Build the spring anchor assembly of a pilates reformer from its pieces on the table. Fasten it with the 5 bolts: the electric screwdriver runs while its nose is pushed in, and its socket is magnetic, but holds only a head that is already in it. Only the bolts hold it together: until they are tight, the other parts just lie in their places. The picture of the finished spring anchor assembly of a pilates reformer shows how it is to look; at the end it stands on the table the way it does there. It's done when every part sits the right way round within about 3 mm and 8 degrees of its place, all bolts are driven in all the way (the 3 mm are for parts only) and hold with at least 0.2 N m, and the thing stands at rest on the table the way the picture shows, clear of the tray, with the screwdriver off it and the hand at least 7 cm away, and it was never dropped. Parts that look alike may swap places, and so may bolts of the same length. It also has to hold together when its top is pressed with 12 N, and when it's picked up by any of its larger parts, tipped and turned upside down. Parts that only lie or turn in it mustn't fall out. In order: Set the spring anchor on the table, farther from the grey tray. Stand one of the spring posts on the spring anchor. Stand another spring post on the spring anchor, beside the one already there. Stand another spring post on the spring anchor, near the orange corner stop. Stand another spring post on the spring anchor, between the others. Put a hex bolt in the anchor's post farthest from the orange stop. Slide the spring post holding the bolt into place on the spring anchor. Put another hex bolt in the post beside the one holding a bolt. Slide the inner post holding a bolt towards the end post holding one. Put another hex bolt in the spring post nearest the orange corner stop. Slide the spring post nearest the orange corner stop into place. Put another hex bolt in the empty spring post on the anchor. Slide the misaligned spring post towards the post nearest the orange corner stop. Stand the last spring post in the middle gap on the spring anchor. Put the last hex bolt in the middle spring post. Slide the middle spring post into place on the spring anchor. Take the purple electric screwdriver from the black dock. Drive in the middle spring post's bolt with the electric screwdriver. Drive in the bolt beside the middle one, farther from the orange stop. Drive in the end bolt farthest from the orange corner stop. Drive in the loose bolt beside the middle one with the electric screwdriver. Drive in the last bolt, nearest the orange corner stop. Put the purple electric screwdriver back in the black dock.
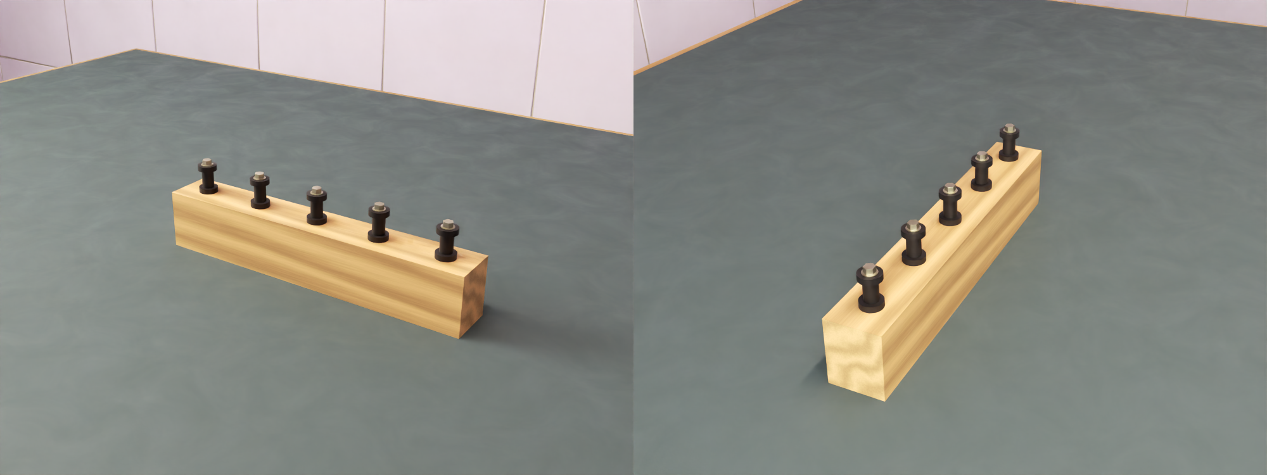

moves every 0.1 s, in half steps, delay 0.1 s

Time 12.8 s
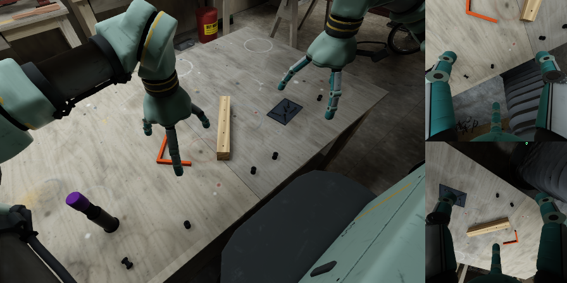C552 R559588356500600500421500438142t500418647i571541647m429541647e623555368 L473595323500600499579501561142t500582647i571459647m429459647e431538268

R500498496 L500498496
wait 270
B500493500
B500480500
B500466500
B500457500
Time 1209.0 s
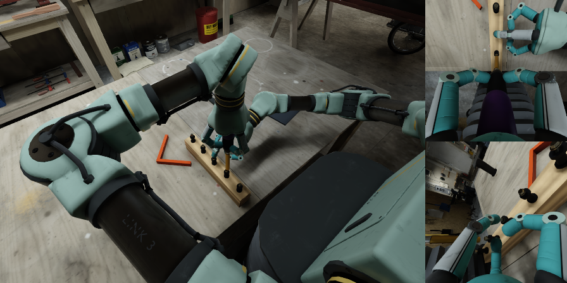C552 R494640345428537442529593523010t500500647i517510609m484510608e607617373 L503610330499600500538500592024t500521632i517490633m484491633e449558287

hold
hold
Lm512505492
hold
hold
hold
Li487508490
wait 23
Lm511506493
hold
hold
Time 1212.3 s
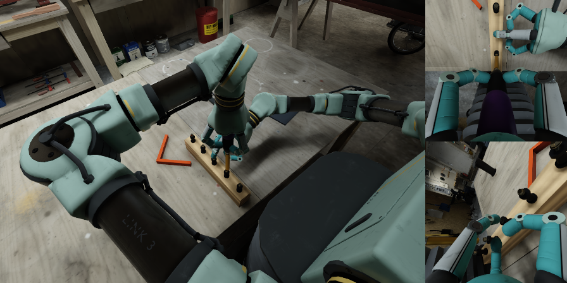C552 R494641345428537442529593523010t500500647i517510609m484510608e607617373 L503610330499600500538500592024t500521632i517490633m484491633e449558287

hold
hold
hold
hold
hold
hold
hold
hold
hold
hold
hold
hold
hold
hold
hold
hold
hold
hold
hold
hold
hold
hold
hold
hold
hold
hold
hold
hold
hold
hold
hold
hold
hold
hold
hold
hold
hold
hold
hold
Lm511505493
hold
hold
hold
hold
hold
hold
hold
hold
hold
hold
hold
hold
hold
hold
hold
hold
hold
hold
hold
hold
hold
hold
hold
hold
hold
hold
hold
hold
hold
hold
hold
hold
hold
hold
hold
hold
hold
hold
hold
hold
hold
hold
hold
hold
hold
hold
hold
hold
hold
hold
hold
hold
hold
hold
hold
hold
hold
hold
Li486508490
hold
hold
Lm511505494
hold
hold
hold
hold
hold
hold
hold
hold
hold
hold
hold
hold
hold
hold
hold
hold
hold
hold
hold
hold
Li487509490
hold
hold
hold
hold
hold
hold
hold
hold
hold
hold
hold
hold
hold
hold
hold
hold
hold
hold
hold
hold
hold
hold
hold
hold
hold
hold
hold
hold
hold
hold
hold
hold
hold
Lm511505493
hold
hold
Li487508490
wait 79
L500500498
L498504500
L496506502
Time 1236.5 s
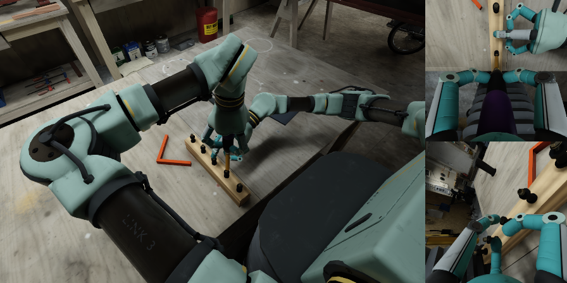C552 R494641345428537442529593523010t500500647i517510609m484510608e607617373 L503610330499600500538500592024t500521632i517490633m484491633e449558287

L496508502
L496508502
L498510500
L500512500
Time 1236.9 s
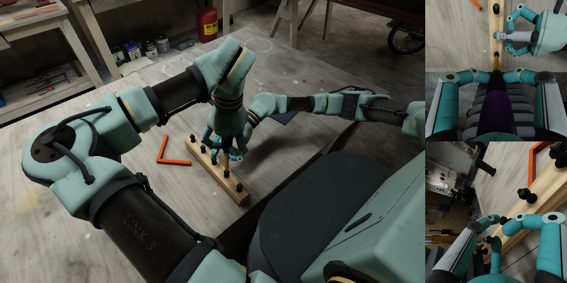C552 R494641345428537442529593523010t500500647i517510609m484510608e607617373 L502612331499600500538501592024t500521632i517490633m484491633e449559287

L500512500
L500510498
L500510498i487508491
L500508496
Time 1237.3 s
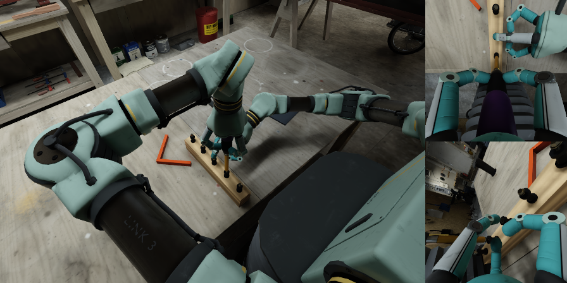C552 R494640345428537442529593523010t500500647i517510609m484510608e607617373 L502613331499600500538500592024t500521632i517490633m484491633e449560287

hold
hold
Li488508492
hold
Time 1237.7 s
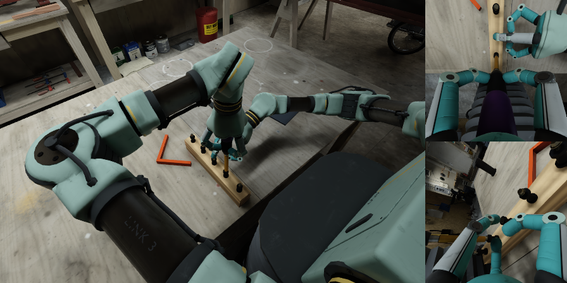C552 R494641345428537442529593523010t500500647i517510609m484510608e607617373 L502614331499600500538500592024t500521632i517490633m484490633e449561287

hold
hold
Li487509491
L502500496
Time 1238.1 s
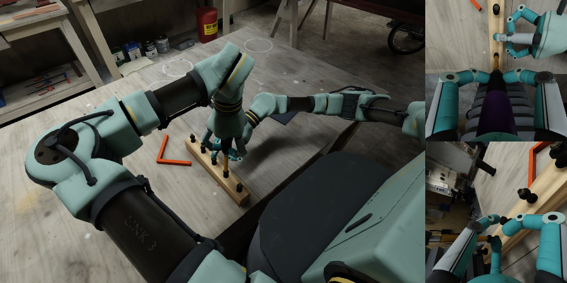C552 R494641345428537442529593523010t500500647i517510609m484510608e607617373 L502614331499600500538500592024t500521632i517490633m484490633e449561287

L502496496
L502494496
hold
hold
Li486509490
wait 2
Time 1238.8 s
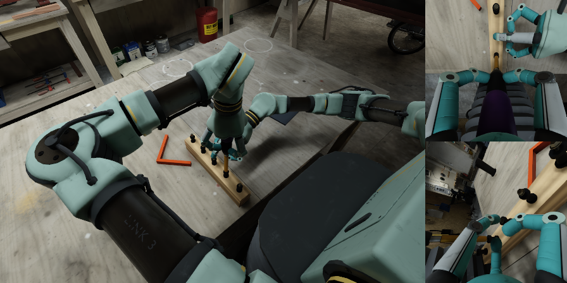C552 R494641345428537442529593523010t500500647i517510609m484510608e607617373 L502614331499600500538500592024t500521632i517490633m484490633e449561287

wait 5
Li487508490
hold
Li486509490
hold
hold
hold
Li487508490
hold
Li486509490
hold
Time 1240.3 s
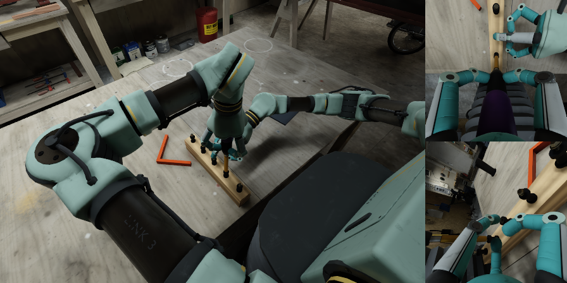C552 R494641345428537442529593523010t500500647i517510609m484510608e607617373 L502614331499600500538500592024t500521632i517490633m484490633e449561287

hold
hold
Li487508490
hold
hold
Li486509490
hold
hold
hold
hold
hold
hold
Li487508490
hold
Li486509490
hold
hold
hold
Lt500491494
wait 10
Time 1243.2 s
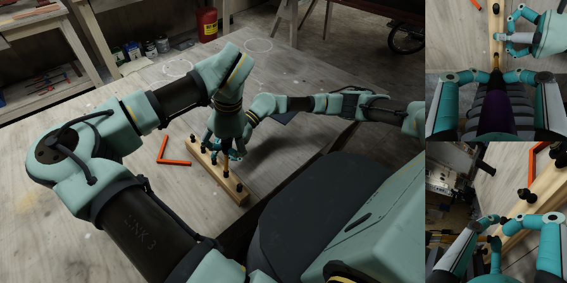C552 R494641345428537442529593523010t500500647i517510609m484510608e607617373 L502614331499600500538500592024t500521632i517490633m484490633e449561287

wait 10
Lm510505494
hold
hold
hold
hold
hold
hold
L502498494
L502500494
L504504494
L504508494
L502510494i487508490
L502512494
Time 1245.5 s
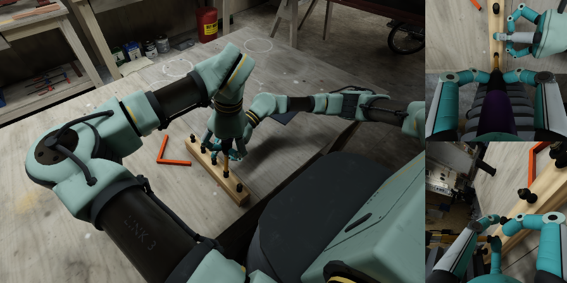C552 R494641345428537442529593523010t500500647i517510609m484510608e607617373 L503614331499600501538500593024t500521632i517490633m484490633e449561287

L502510496
Li487509490
Li488512490m512502494
L500506496t500491495i489511491
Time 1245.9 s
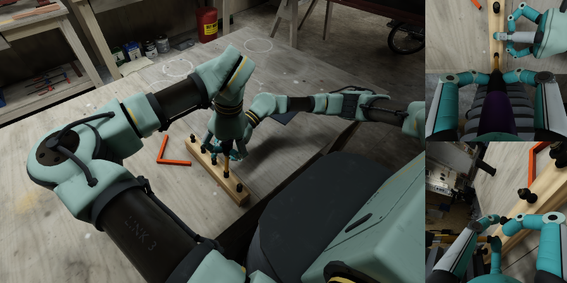C552 R494641345428537442529593523010t500500647i517510609m484510608e607617373 L503615330499600500538500593024t500521632i515488632m482492633e449561287

Li490511491
hold
L502506498
L502506498i489511491
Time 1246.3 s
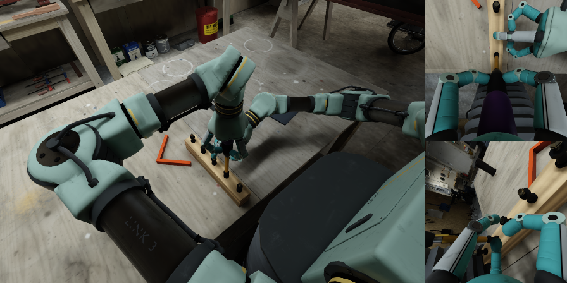C552 R494641345428537442529593523010t500500647i517510609m484510608e607617373 L503615330499600500538500592024t500521632i515488632m483492633e449562287

Lm512502493
L500502496
L500494496i489511491
L500490498m512502494
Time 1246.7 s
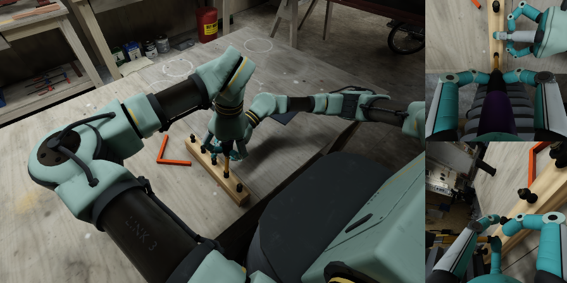C552 R494641345428537442529593523010t500500647i517510609m484510608e607617373 L503615330499600500538500592024t500521632i516489632m483491633e449561287

L500490498
Li489511491
hold
hold
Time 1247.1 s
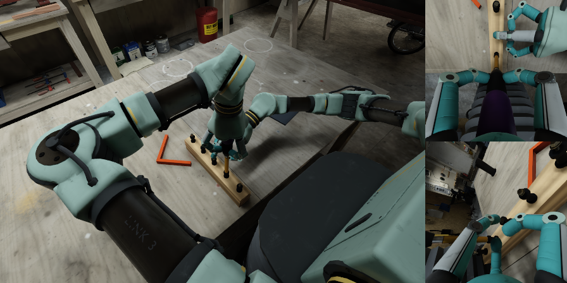C552 R494641345428537442529593523010t500500647i517510609m484510608e607617373 L503615330499600500538501592024t500521632i517490633m484490633e449561287

hold
hold
hold
Lm510504494
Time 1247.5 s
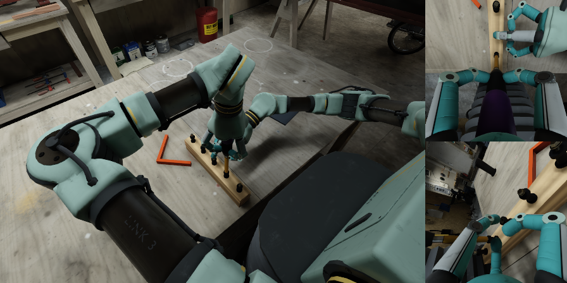C552 R494641345428537442529593523010t500500647i517510609m484510608e607617373 L503615330499600500538501592024t500521632i518490633m485490633e449561287

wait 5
Li487509490
hold
hold
hold
hold
L500500496t500495497i492506494m506503496
L500506496t500499499i498501499m501501499
L498514496t500501500i501500500m499499500
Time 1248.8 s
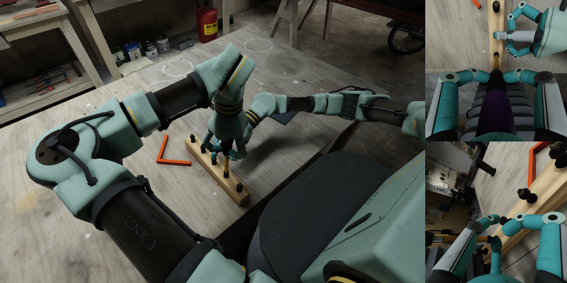C552 R494641345428537442529593523010t500500647i517510609m484510608e607617373 L503615330499600500538500592024t500521632i518490633m485490633e449561287

L498522498t500501500i501500500
L498530498
L498534498
L498534498
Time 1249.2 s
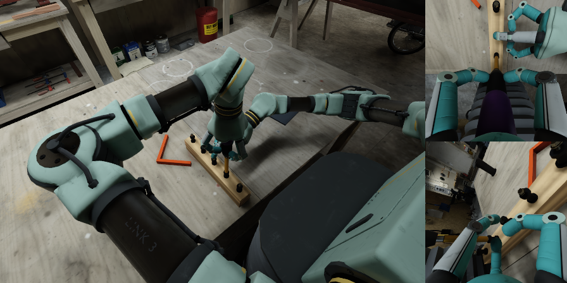C552 R494640345427537442529593523010t500500647i517510609m484510608e607617373 L503616331499600501538500592027t500523632i519489633m483489633e448562287

L498536496
L498536496
hold
hold
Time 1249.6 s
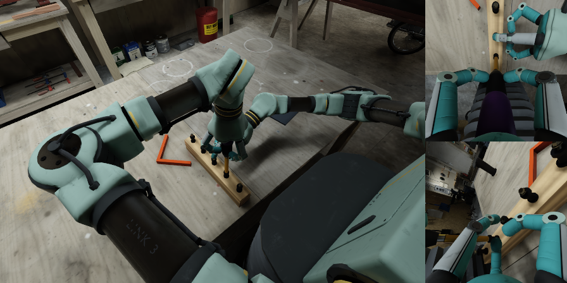C552 R494640344427537442529593524010t500500647i517510609m484510608e607617373 L503617331499600501538499592028t500523632i519489633m483489633e448563287

L498536496
Lm501501500
hold
Lt500499500
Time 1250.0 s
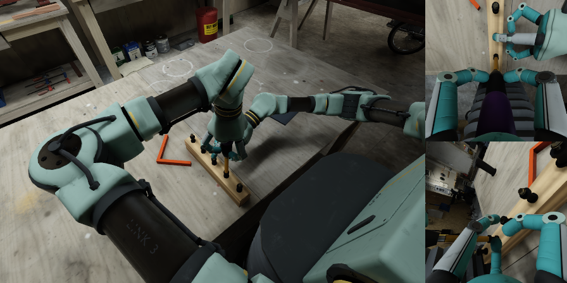C552 R494640344427537442529593523010t500500647i517510609m484510608e607617373 L503617331499600501538499592028t500523632i519489633m483489633e448563287

L500534494m502502499
hold
hold
hold
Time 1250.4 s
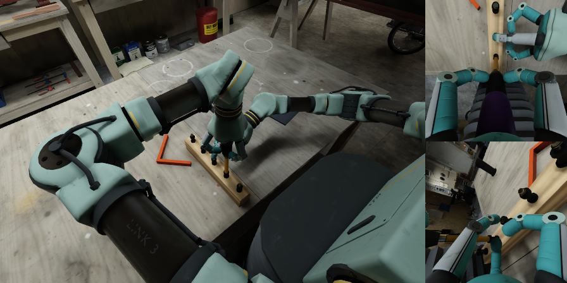C552 R494640345427537442529593523010t500500647i517510609m484510608e607617373 L503617331499600501538499592027t500522632i519489633m483489633e448563287

hold
Li499502499
L498532492m503500499
Li498503499
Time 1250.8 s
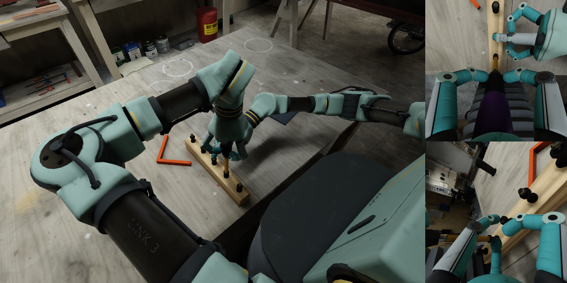C552 R494640345427537442529593523010t500500647i517510609m484510608e607617373 L503617331499600501537500593028t500522632i520488634m482490633e449563287

hold
Li497503499
Lm504499499
hold
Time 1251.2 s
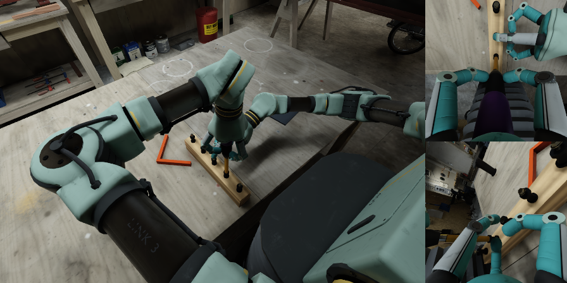C552 R494640345427537442529593523010t500500647i517510609m484510608e607617373 L503617331499600501537500593027t500522632i519489634m482490633e449563287

Li497503498
hold
hold
Lm503501498
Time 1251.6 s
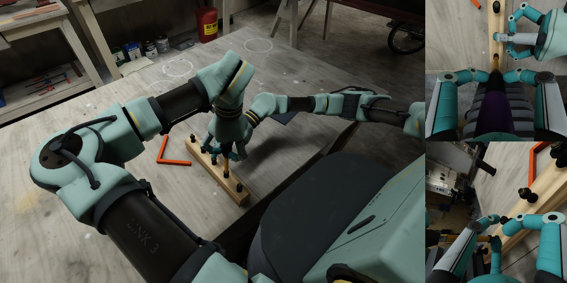C552 R494640345427537442529593524010t500500647i517510609m484510608e607617373 L503617331499600501537500593026t500522632i519489634m484489633e449563287

Li498503498
hold
hold
Li498504498
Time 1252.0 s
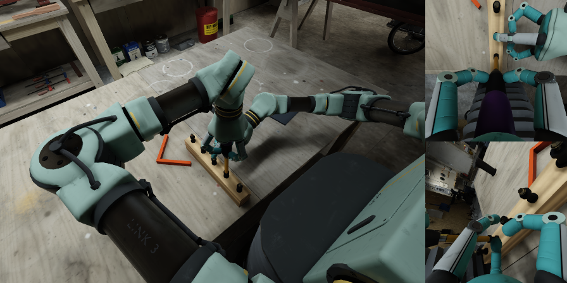C552 R494640345427537442529593524010t500500647i517510609m484510608e607617373 L503617331499600501537500593026t500522632i519489633m484489633e449563287

hold
Lm502500499
hold
hold
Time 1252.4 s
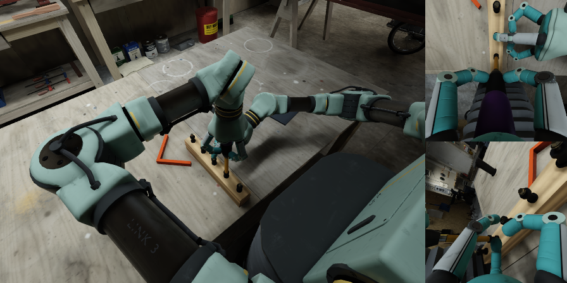C552 R494640345427537442529593523010t500500647i517510609m484510608e607617373 L503617331499600501537500593026t500522632i519489633m484489633e449563287

Li498504499
hold
hold
L500536496m502501500
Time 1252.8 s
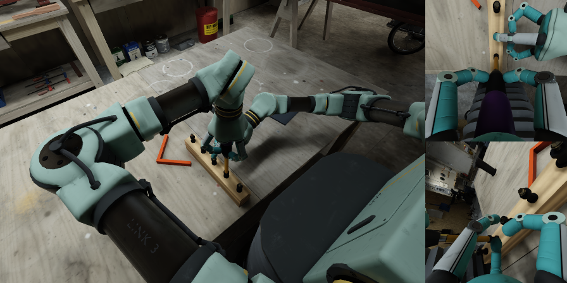C552 R494640345427537442529593523010t500500647i517510609m484510608e607617373 L503617331499600501537500593026t500522632i519490633m484489633e449563287

L500538496
hold
hold
hold
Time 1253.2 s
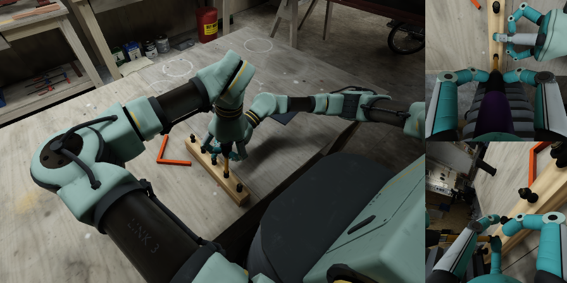C552 R494640344427537442529593524010t500500647i517510609m484510608e607617373 L503617331499600501537500593027t500522632i519489634m483490633e449563287

hold
hold
Lm503500498
Li496503497
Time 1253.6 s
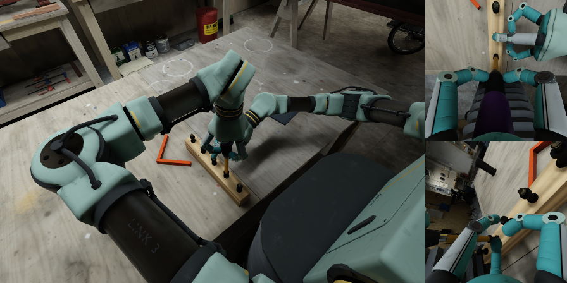C552 R494640344427537442529593524010t500500647i517510609m484510608e607617373 L503617331499600501537500593027t500522632i520489634m483489633e449563287

hold
hold
hold
hold
hold
Li495504497
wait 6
Li494504497
L498526494
L498514494
L498502494
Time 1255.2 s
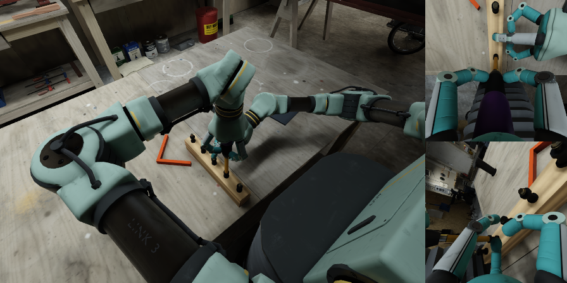C552 R494640344427537442529593524010t500500647i517510609m484510608e607617373 L503617331498600501538500592027t500522632i519489633m483489633e449563287

R500500500 L498490494t500498500i495503497m502502498
R502504500 L500488494t500495500i498501498m501501499
R502508500 Lt500497499i495503497m504503498
R504510498 L502494496t500495496i490505493m509505494
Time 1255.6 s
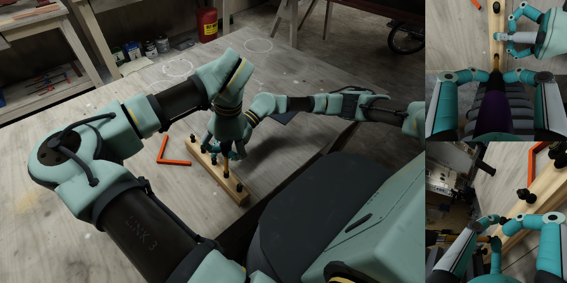C552 R494641345428537442529593523010t500500647i517510609m484510608e607617373 L502616331499600500538500592026t500521633i519489634m483490633e449561287

R502508498 Lt500491494i485508490m514508491
R502506498 Lt500491494
hold
Rt500502499
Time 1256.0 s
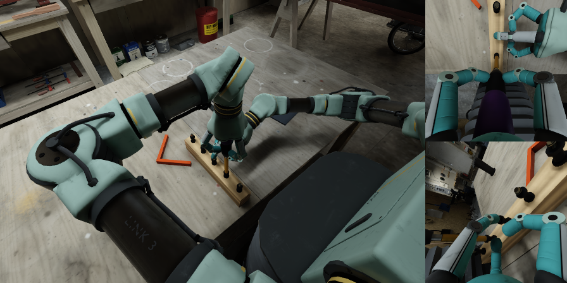C552 R494642345427537442529593523011t500498648i517510609m484510608e607618373 L502616331499600500538500592024t500520632i518490633m484491633e449561287

hold
Rt500503498
hold
Rt500504498 Lm513506492
hold
Rt500505498
hold
hold
Rt500505497
Rt500506497
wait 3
Rt500506497
hold
Lm513505491
hold
Rt500506496
hold
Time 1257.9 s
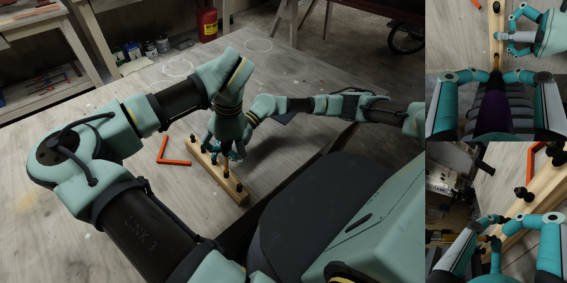C552 R494642345427537442529593523010t500499647i517510609m484510608e607618373 L502616331499600500538500592024t500520632i518490633m484490633e449561287

Rt500507496 Li486507491
hold
Lt500491494
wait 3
L500492496
L500488496
L502478496
L504466494
R502500496 L513462480
R502496496 L527464463m513505492
